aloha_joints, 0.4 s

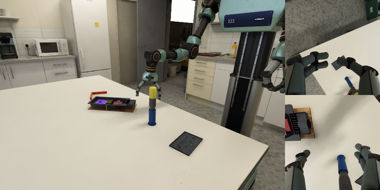R joints 23 6 71 2 -91 -135, 552 -297 890, 5 -6 -100, -68 73 -8, 117, tips 0 -68 146, 12 66 147, -12 66 147. L joints 20 7 106 6 -112 158, 543 273 1064, 25 1 -97, 89 -41 22, 18, tips 0 18 129, 12 -17 130, -12 -17 130. Torso joints 868. Base. Camera 1139 370 1221, -59 -73 -35, -78 63 0
[0.356, 0.114, 1.854, 0.097, -1.953, 2.750, 0.14, 0.000, 0.018, 0.129, 0.012, -0.017, 0.130, -0.012, -0.017, 0.130, 0.394, 0.102, 1.242, 0.040, -1.581, -2.357, 0.93, 0.000, -0.068, 0.146, 0.012, 0.066, 0.147, -0.012, 0.066, 0.147, 0.868, 0.000, 0.000, 0.000]

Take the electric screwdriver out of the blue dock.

[0.357, 0.115, 1.852, 0.098, -1.952, 2.750, 0.14, 0.000, 0.019, 0.129, 0.012, -0.017, 0.130, -0.012, -0.017, 0.130, 0.421, 0.054, 1.242, 0.048, -1.663, -2.369, 0.70, 0.000, -0.057, 0.146, 0.012, 0.047, 0.147, -0.012, 0.048, 0.147, 0.868, 0.000, 0.000, 0.000]
